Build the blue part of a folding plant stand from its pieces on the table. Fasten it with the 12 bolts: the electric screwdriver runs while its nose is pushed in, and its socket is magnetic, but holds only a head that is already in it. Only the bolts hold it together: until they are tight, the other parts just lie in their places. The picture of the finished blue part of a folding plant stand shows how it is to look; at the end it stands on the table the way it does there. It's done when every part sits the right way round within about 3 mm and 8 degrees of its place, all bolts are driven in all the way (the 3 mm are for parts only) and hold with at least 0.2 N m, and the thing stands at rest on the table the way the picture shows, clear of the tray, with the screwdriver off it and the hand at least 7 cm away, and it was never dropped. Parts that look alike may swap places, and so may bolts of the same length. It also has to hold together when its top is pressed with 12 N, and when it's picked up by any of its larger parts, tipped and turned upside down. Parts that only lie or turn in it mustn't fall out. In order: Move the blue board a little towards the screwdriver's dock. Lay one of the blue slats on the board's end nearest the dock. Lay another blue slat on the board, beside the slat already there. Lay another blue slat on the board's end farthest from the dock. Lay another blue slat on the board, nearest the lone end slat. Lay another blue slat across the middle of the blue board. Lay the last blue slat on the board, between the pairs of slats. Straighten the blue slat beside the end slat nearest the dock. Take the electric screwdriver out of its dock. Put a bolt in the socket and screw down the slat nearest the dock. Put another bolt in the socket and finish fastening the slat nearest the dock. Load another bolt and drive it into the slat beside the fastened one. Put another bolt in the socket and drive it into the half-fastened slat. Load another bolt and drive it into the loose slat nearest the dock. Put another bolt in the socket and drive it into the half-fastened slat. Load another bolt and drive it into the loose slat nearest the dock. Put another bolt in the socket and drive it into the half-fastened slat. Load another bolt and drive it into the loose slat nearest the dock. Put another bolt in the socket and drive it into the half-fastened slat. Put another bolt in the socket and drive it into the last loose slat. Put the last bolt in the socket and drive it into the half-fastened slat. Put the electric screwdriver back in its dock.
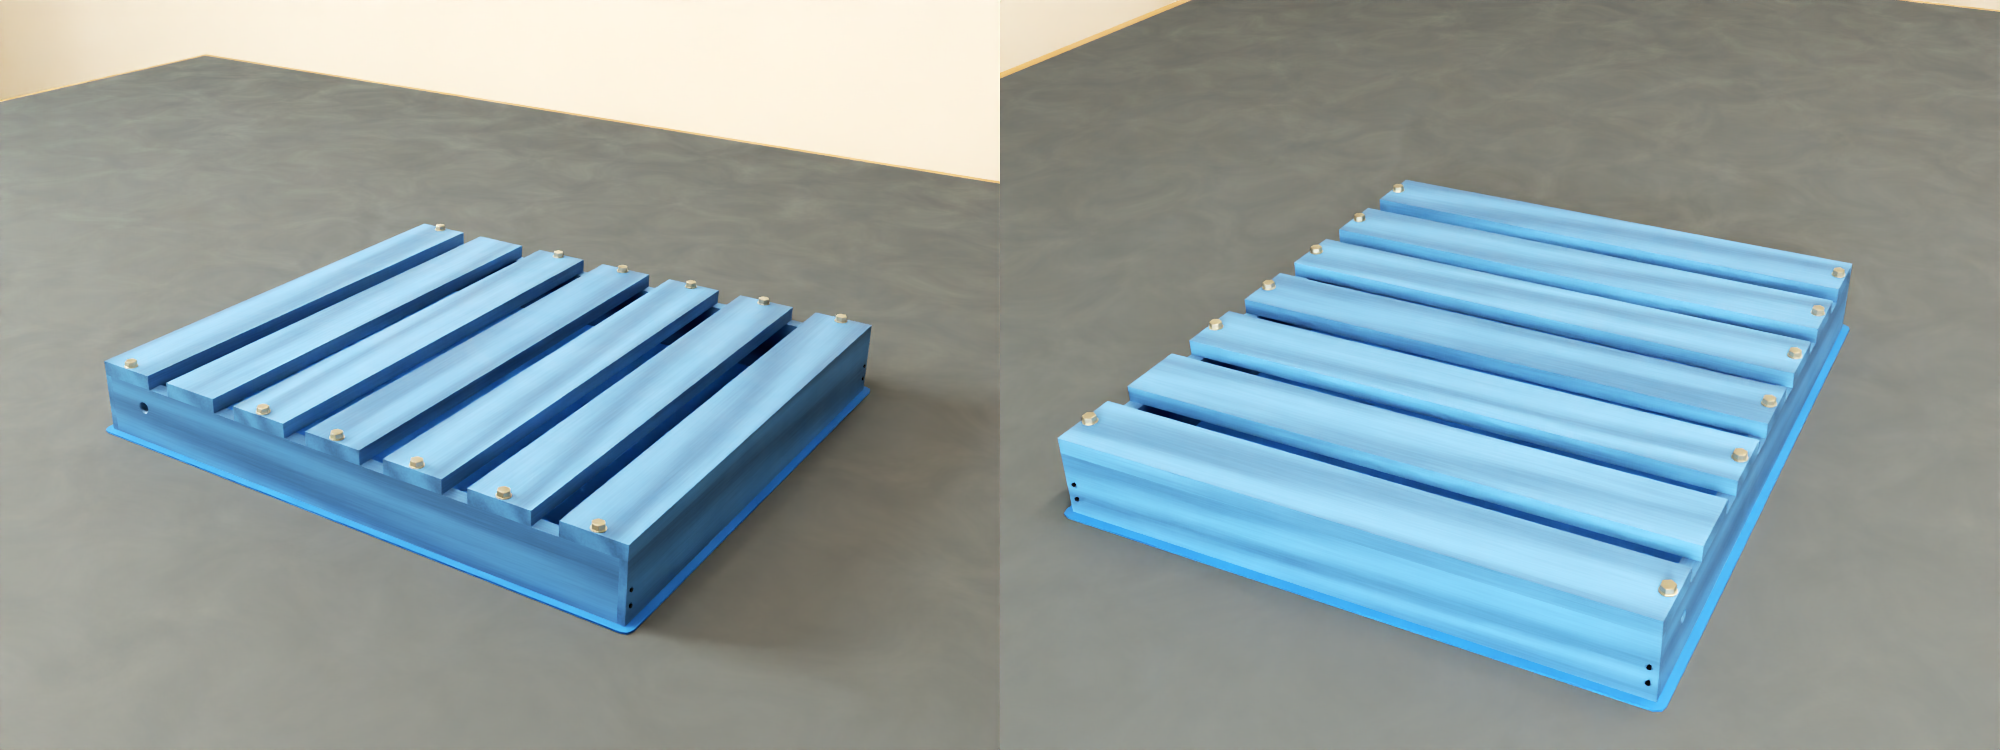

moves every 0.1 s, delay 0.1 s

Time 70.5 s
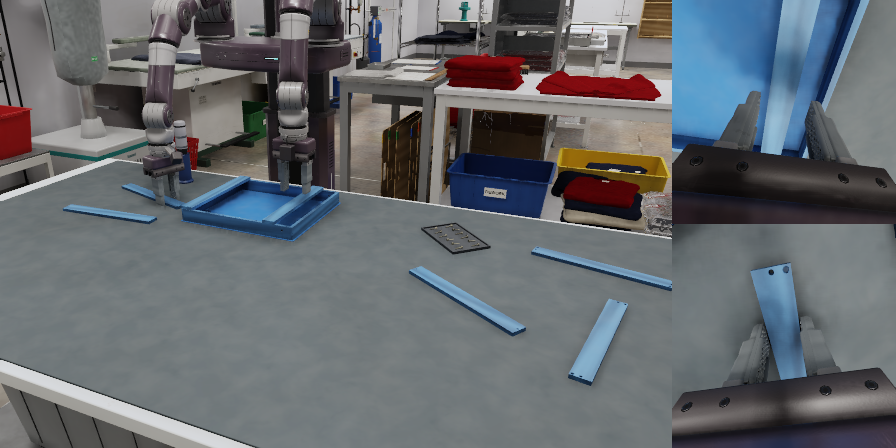C523 R385632610500600500435500424032e391516647 L474615582500600500591500459050e478494611

hold
hold
hold
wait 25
L499499501499501501500
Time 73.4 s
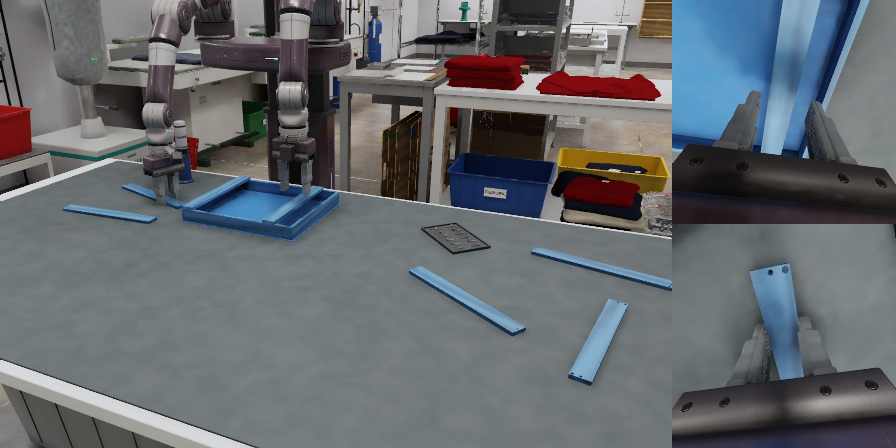C523 R385632610500600500435500424032e391516647 L474615582500600500591500459050e478494611

R500497501 L498498502498503501500
R500494501 L496497503496505500500
R500491502 L493496504493509500500
R500487502499500500500 L490495504490513501500
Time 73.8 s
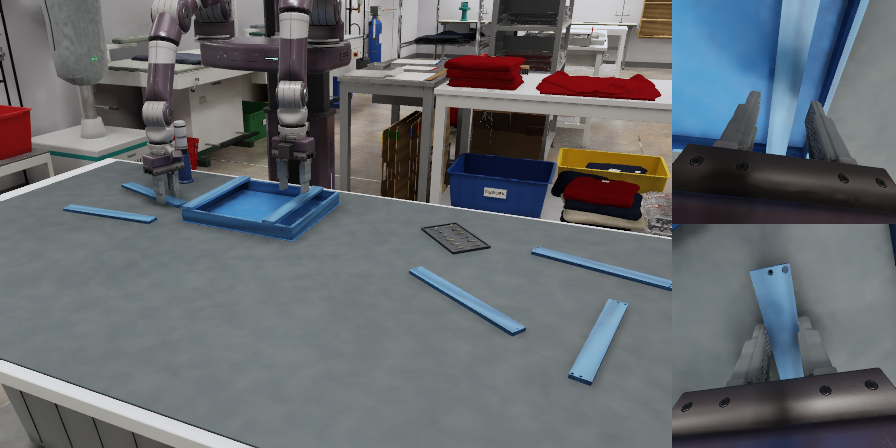C523 R385630610500600500435500424032e391514647 L472615583499600494587498452050e477492612

R501480502497498500500 L487494507487516501500
R502474503495495501500 L485493508484518501500
R504468504491493502500e503462502 L483492508483520500500
R506464505488491503500 L482492508482521499500
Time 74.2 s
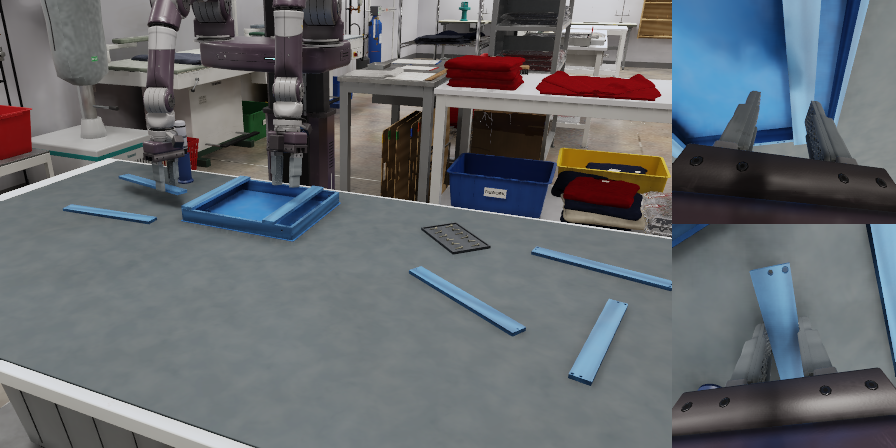C523 R386620611499600491440492420032e392500648 L465612585493596473571485431050e473489616

R508461505485488504500 L483492508482521499500
R509460507484487505500 L483492509482520498500
R508457507483487506500 L483490508481519498500
R508458508483487506500 L482490509481519499500
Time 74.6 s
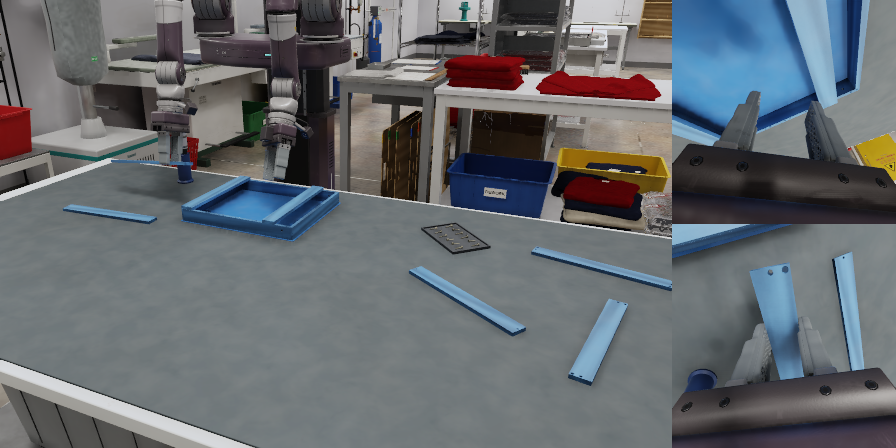C523 R389601613495594465458466416032e395481654 L458608589484585450547462420050e468490620

R509461507483488506500 L481490509481519500500
R510465506483488506500 L481491510482518502500
R510470506482488505500 L479491511483517506500
R511475507481489502500 L478491512486517510500
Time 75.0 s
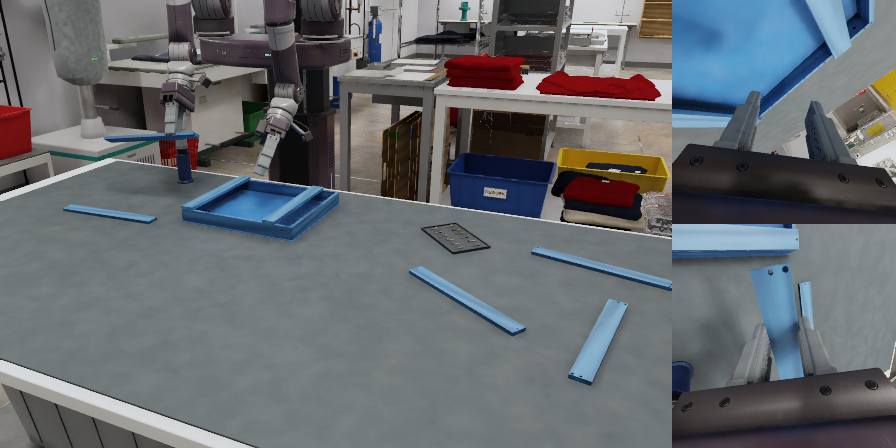C523 R394586616496580441478441422032e397471662 L449604593466568436526441423050e466496622

R512478507481490496500 L478490513489518514500
R513480507482490491500 L478489514492518517500
R514482507485490485500 L478489515495518519500
R514483508487491480500 L478490516498519520500
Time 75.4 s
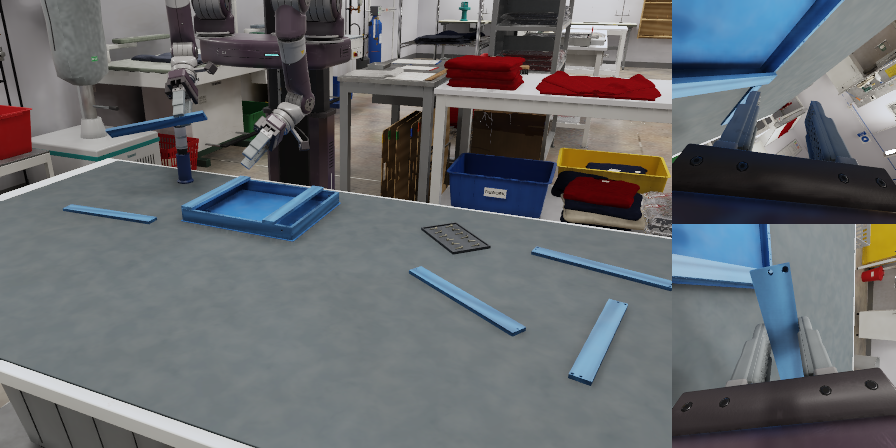C523 R400576619515562423480425437032e391472665 L439599599435548441521437425050e474504621

R513483509490491477500 L480490516501520519500
R513483509493490475500 L482490516504521518500
R512483509496490474500 L483491516506521517500
R511483509499489475500 L485492515508521515500
